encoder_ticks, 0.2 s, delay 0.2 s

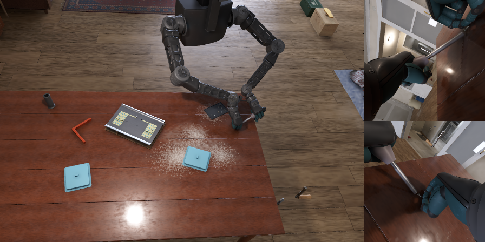R joints 67 12 -98 74 33 -59 79, 598 26 -5, 0 0 -100, 100 7 0, 0, tips 17 40 105, 20 49 107, 6 44 65, -10 42 58. L joints 61 41 -103 96 -21 -64 84, 619 198 23, 57 35 -74, -82 31 -49, 0, tips 36 -63 103, 19 -35 71, 6 -33 71, -9 -30 65. Torso joints 403. Base. Camera 1374 -792 1419, -53 28 -80, 37 92 8
2815,2190,930,2895,2423,1373,2946,0,17,40,105,20,49,107,6,44,65,-10,42,58,2741,2515,877,3137,1807,1317,3007,0,36,-63,103,19,-35,71,6,-33,71,-9,-30,65,403,0,0,2048

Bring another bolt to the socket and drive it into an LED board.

2812,2181,930,2886,2421,1374,2946,0,21,61,91,24,32,92,6,45,63,-10,43,56,2738,2507,879,3133,1810,1313,3002,0,35,-64,102,21,-44,57,5,-47,58,-11,-42,52,403,0,0,2048
